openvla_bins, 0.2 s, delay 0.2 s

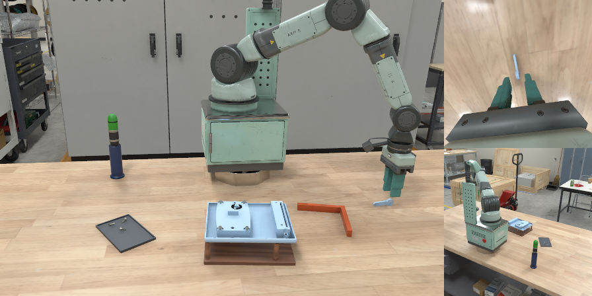R 495 121 1177, -1 94 35, -12 -35 93, 30. Camera 573, 1 -94 -35

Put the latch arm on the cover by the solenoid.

128 136 130 128 128 128 46
